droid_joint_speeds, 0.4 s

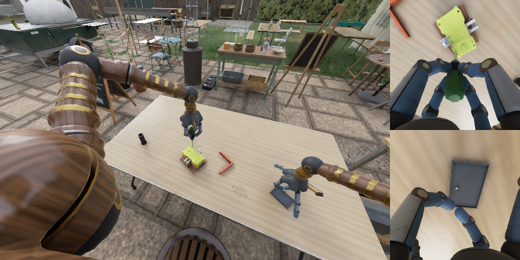R joints 59 83 -121 104 74 -62 -58, 600 -353 806, 0 0 -100, -32 95 0, 6, tips 0 -13 163, 146 0 157, 0 13 163, -146 0 158. L joints 51 106 -114 110 98 -62 45, 641 273 1006, 0 -2 -100, -99 15 -1, 25, tips 0 22 178, 22 0 179, 0 -23 178, -22 0 178. Torso joints 391. Base. Head 23 46. Camera 112 31 1637, 64 27 -72, 38 -92 0

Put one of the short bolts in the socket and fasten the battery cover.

[0.00, 0.00, 0.00, 0.00, 0.00, 0.00, 0.00, 0.97, 0.000, 0.000, 0.000, 0.000, 0.000, 0.000, 0.000, 0.000, 0.000, 0.000, 0.000, 0.000, -0.01, -0.03, -0.02, -0.02, -0.03, 0.01, 0.00, 0.95, 0.000, 0.000, 0.000, 0.000, 0.000, 0.000, 0.000, 0.000, 0.000, 0.000, 0.000, 0.000, 0.000, 0.000, 0.000, 0.000, 0.00, 0.00]
